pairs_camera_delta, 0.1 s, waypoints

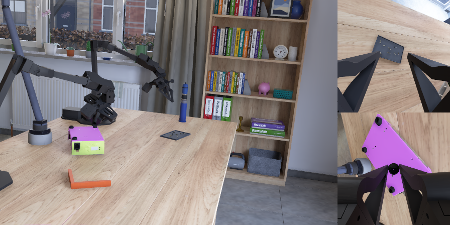R -310 42 1593, -38 69 61, 78 60 -18, 19. L 7 -68 1985, 40 87 -29, -28 -18 -94, 50. Camera 1298, 7 -97 -22

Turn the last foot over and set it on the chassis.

R: position x=+7 y=+8 z=-5 rotation rx=-4.6 ry=-7.6 rz=-10.2 grip=-4 | L: position x=+8 y=-20 z=+44 rotation rx=+5.0 ry=-6.4 rz=-3.1 grip=-1
